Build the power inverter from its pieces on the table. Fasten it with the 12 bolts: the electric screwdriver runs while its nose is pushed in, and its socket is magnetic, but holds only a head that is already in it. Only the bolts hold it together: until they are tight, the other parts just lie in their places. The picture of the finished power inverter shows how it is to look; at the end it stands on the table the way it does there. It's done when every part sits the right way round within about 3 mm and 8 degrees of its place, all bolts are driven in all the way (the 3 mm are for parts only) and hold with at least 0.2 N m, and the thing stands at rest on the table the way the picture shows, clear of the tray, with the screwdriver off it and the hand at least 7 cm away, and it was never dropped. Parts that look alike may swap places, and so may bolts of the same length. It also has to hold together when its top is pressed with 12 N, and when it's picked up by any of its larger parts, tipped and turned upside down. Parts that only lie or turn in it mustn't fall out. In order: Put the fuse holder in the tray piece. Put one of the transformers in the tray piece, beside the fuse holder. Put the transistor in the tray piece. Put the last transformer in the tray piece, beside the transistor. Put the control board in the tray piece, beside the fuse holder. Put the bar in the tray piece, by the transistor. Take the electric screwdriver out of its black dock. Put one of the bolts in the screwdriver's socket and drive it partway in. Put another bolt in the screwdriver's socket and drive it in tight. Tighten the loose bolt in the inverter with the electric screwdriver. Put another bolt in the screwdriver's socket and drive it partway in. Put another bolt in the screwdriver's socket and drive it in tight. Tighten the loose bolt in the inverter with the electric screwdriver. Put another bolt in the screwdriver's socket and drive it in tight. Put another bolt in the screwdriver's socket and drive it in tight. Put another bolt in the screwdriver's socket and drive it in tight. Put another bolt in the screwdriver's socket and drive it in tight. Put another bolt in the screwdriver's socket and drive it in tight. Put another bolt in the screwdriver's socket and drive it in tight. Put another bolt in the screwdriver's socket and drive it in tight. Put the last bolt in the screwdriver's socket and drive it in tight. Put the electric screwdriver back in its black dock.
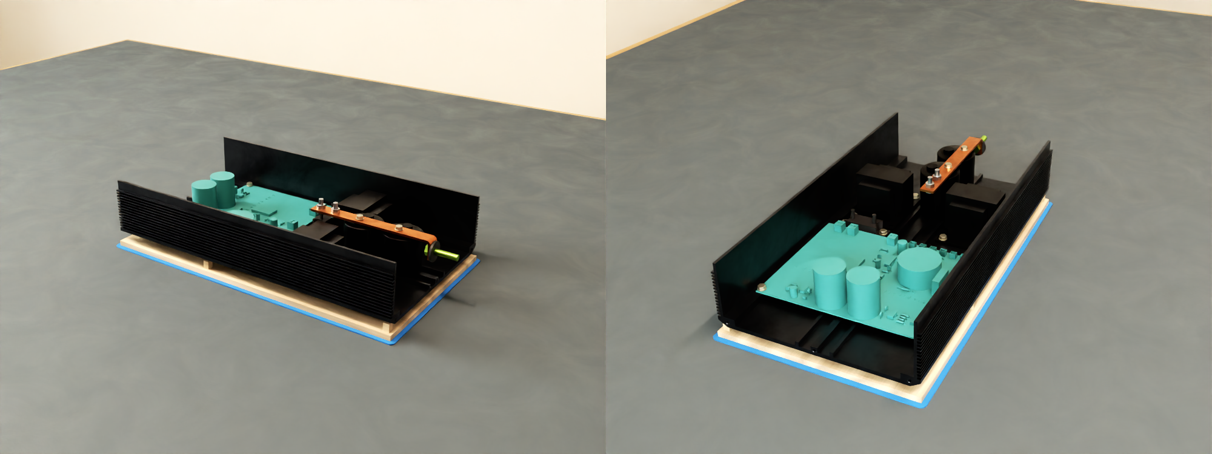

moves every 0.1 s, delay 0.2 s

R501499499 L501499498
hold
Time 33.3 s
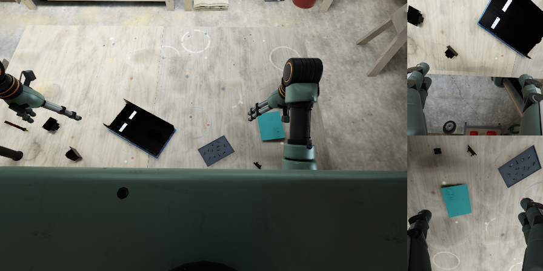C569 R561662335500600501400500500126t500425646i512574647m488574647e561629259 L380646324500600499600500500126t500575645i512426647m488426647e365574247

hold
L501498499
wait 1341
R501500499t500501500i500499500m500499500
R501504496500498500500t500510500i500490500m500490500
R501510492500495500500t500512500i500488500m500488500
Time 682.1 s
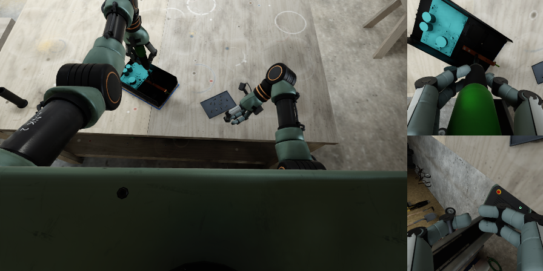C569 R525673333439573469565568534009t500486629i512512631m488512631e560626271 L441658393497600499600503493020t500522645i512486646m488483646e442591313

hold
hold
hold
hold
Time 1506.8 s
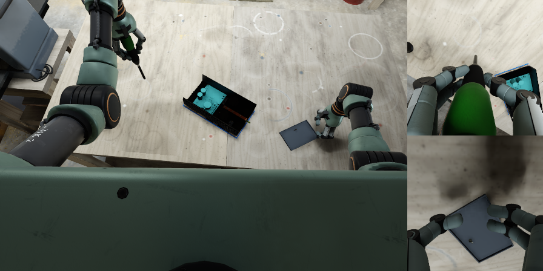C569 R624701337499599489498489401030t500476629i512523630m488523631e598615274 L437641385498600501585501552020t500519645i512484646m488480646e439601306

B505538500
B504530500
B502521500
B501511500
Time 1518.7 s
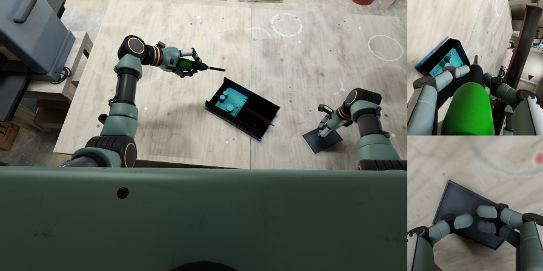C569 R627702337497600496543505590005t500488629i512510630m488510631e601615269 L492652381577557529551418524020t500519644i512484646m488480646e445620284

R500499499504454501500
R500499499504454501500
R499498499504454501500 L499498499
R500498499504455500500
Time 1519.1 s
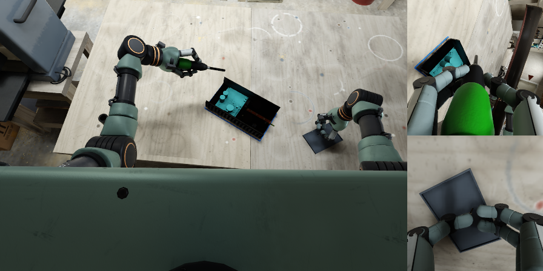C569 R627702337496600499475500597005t500488629i512510630m488510631e602615268 L492652381577557529551418524020t500519644i512484646m488480646e445620284

R500498500503455500500
R500498500504454500500
R500498500504454500500
R501499498504454500500
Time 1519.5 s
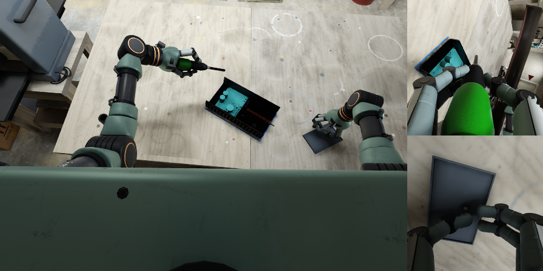C569 R627702337495600501420495559005t500488629i512510630m488510631e602614267 L492652381577557529551418524020t500519644i512484646m488480646e445620284

R500498499504455500500
R500498499504457499500
R500498500504460499500
R499499499503470499500
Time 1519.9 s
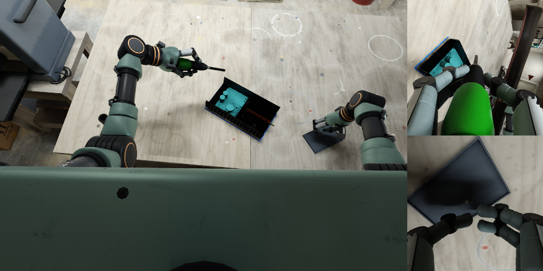C569 R627702337494600503400494495005t500488629i512510630m488510631e603614267 L492652381577557529551418524020t500519644i512484646m488480646e445620284

R499499499502481499500
R499499499501490500500
R499498499
hold
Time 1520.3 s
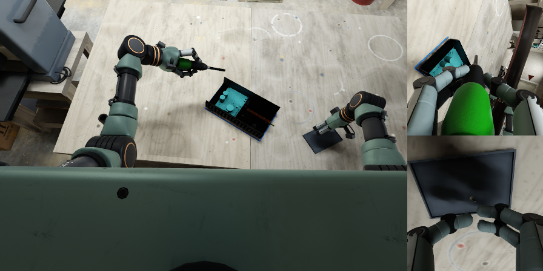C569 R627702337493600504410496457005t500488629i512510630m488510631e603614266 L492652381577557529551418524020t500519644i512484646m488480646e445620284

hold
hold
hold
hold
hold
hold
hold
hold
hold
Lt500471485
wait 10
R499499499
R499501498
R499504497
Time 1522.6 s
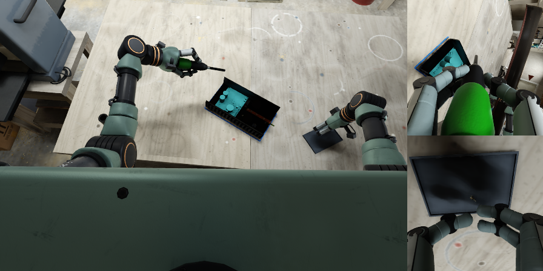C569 R627702337493600504410495456005t500488629i512510630m488510631e603614266 L492652381577557529551418524020t500519644i512484646m488480646e445620284

R500509496
R500512496501499499500
R500512497
R500511497
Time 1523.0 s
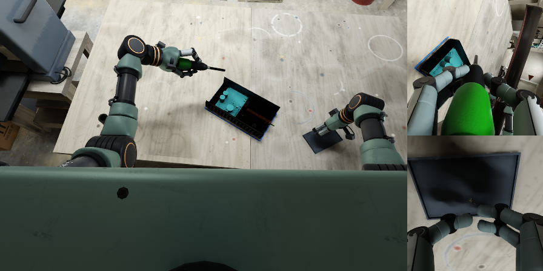C569 R627705336493600504410495456005t500488629i512510630m488510631e602615267 L492652381577557529551418524020t500519644i512484646m488480646e445620284

R500507498
R499502499
R499500499
hold
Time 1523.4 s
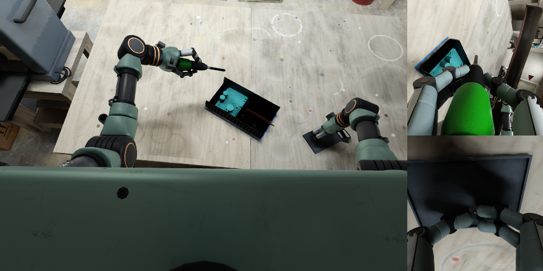C569 R628710336493600504411496455005t500488629i512510630m488510631e601615270 L492652381577557529551418524020t500519644i512484646m488480646e445620284

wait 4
R499498499
R498498500
hold
R499498499
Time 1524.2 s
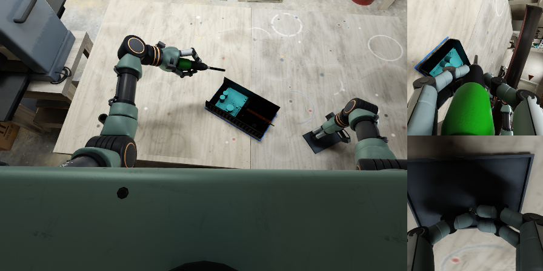C569 R628710336494600505411496455005t500488629i512510630m488510631e600615270 L492652381577557529551418524020t500519644i512484646m488480646e445620284

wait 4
R499499499
R499501499
R499503499
R499503499
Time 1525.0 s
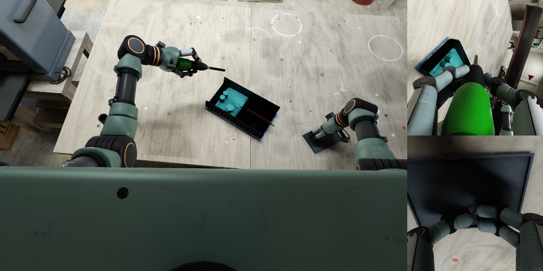C569 R628710336494600505411496455005t500488629i512510630m488510631e600615270 L492652381577557529551418524020t500519644i512484646m488480646e445620284

R499502499t500505500i500496500m500496500 Lm500528486
Rm500495500
R499501498i500496501m500495500
R499500498t500499501i500501501m500499500
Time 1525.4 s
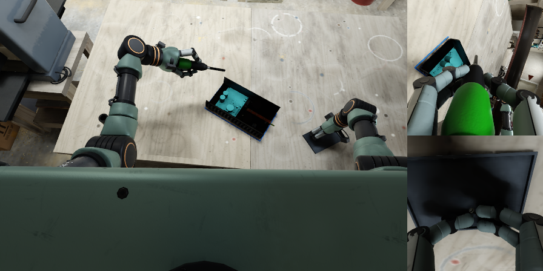C569 R628711337494600505411496455000t500492628i512507629m488507631e600614272 L492652381577557529551418524020t500519644i512484646m488480646e445620284

Rt500501499i500499500m500498499
Rt500504498i500497499m500496498
R500500498t500506497i500495498m500494497
Rm500496497
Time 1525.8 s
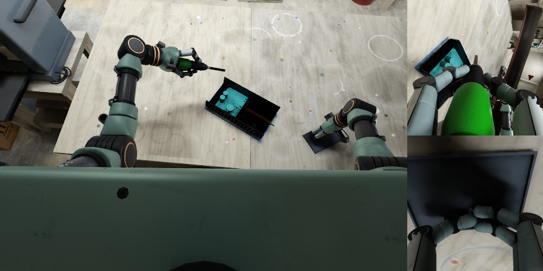C569 R628711336494600505411496455000t500494628i512505629m488505630e600615271 L492652381577557529551418524020t500519644i512484646m488480646e445620284

Rt500502499i500498500m500498499
Rt500501500i500499501m500499500
R500498498
R499495498m500499500
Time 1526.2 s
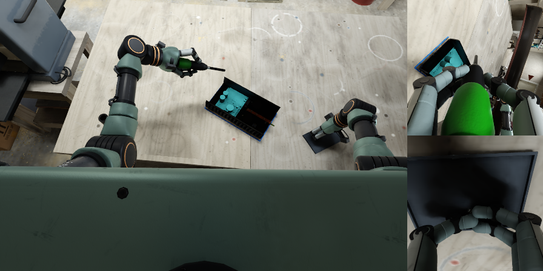C569 R628711336494600505411496455000t500495628i512505629m488503630e600615271 L492652381577557529551418524020t500519644i512484646m488480646e445620284

R499490499
R500483499
R500479499t500502499m500498499
R499477499
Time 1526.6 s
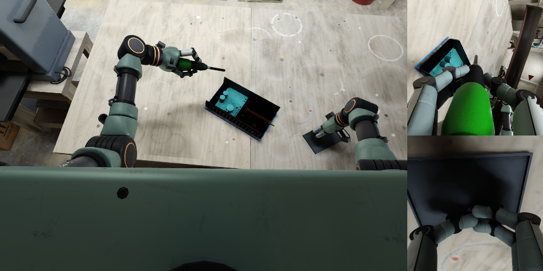C569 R628707336494600505411496455000t500495628i512505630m488504630e601615268 L492652381577557529551418524020t500519644i512484646m488480646e445620284

R498480498
R498489498
hold
hold
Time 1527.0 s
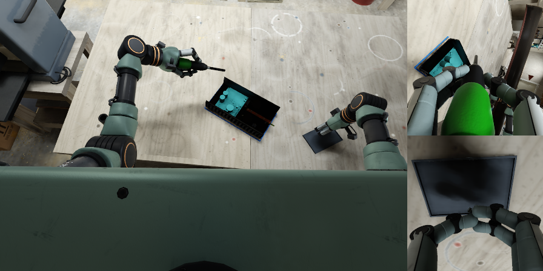C569 R627700336494600505411497455000t500495628i512505630m488504630e604615264 L492652381577557529551418524020t500519644i512484646m488480646e445620284

hold
hold
hold
hold
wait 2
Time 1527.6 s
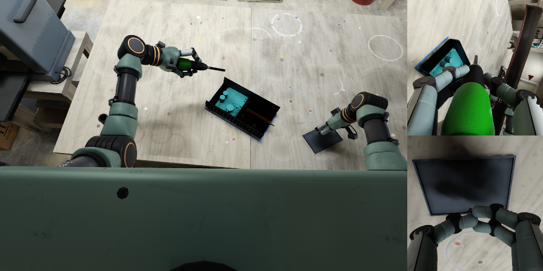C569 R627700336494600505411496455000t500495628i512505630m488504630e604614264 L492652381577557529551418524020t500519644i512484646m488480646e445620284

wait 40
R495495501500504501500
R489491505500509503500
R479485511501518505500
R469480517501526507500
R462478521500531510500
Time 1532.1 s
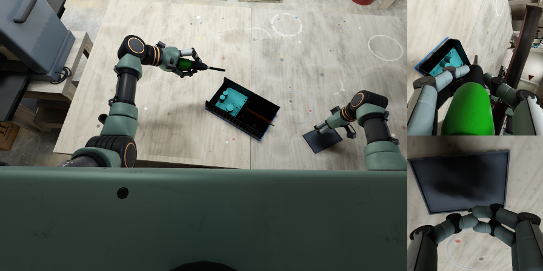C569 R624698338491599505407494465000t500495628i512505630m488503630e604615263 L492652381577557529551418524020t500519644i512484646m488480646e445620284

R459478524500535511500
R457479525499536512500
R457480524497535513500
R456481525496535514500
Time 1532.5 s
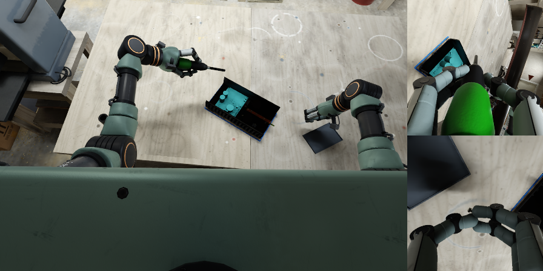C569 R608689348481597513403480512000t500495628i512505630m488503630e600617265 L492652381577557529551418524020t500519644i512484646m488480646e445620284

R455483525495535515500
R456486525494535515500
R457489524493533515500
R457490526492533516500
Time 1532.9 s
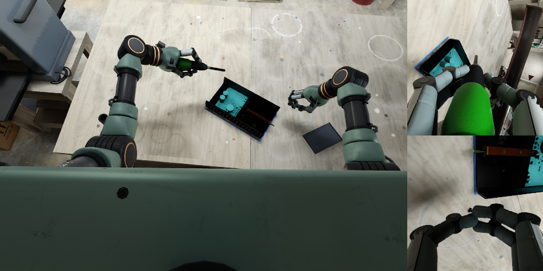C569 R589682359469593519428464559000t500495628i512505630m488503630e592619271 L492652381577557529551418524020t500519644i512484646m488480646e445620284

R459491526491531515500
R458492526490531516500
R458495524489530516500
R457496524488529517500t500502499i500498499
